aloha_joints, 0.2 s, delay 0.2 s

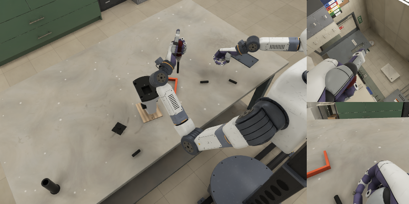R joints 37 55 -58 101 73 -29 44, 550 -158 111, -7 69 -72, 100 6 -4, 0, tips 18 40 105, 19 53 107, 7 44 67, -10 41 60, -21 40 55. L joints 27 13 0 101 103 -66 35, 533 83 423, -35 -92 18, -93 32 -16, 0, tips 68 -94 79, 22 -39 77, 5 -36 73, -11 -33 68, -29 -43 73. Torso joints 720. Base. Camera -72 686 1165, 49 -30 -81, -59 -80 -6
[0.478, 0.219, 0.008, 1.762, 1.799, -1.156, 0.611, 0.00, 0.068, -0.094, 0.079, 0.022, -0.039, 0.077, 0.005, -0.036, 0.073, -0.011, -0.033, 0.068, -0.029, -0.043, 0.073, 0.651, 0.965, -1.013, 1.759, 1.267, -0.512, 0.773, 0.00, 0.018, 0.040, 0.105, 0.019, 0.053, 0.107, 0.007, 0.044, 0.067, -0.010, 0.041, 0.060, -0.021, 0.040, 0.055, 0.720, 0.000, 0.000, 0.000]

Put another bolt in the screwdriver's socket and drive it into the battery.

[0.480, 0.221, 0.007, 1.764, 1.797, -1.156, 0.612, 0.00, 0.064, -0.096, 0.080, 0.022, -0.039, 0.072, 0.005, -0.038, 0.067, -0.012, -0.034, 0.064, -0.029, -0.044, 0.072, 0.528, 0.781, -0.912, 1.795, 0.957, -0.431, 1.103, 0.00, 0.018, 0.042, 0.104, 0.019, 0.051, 0.106, 0.007, 0.044, 0.068, -0.010, 0.041, 0.060, -0.021, 0.040, 0.055, 0.720, 0.000, 0.000, 0.000]
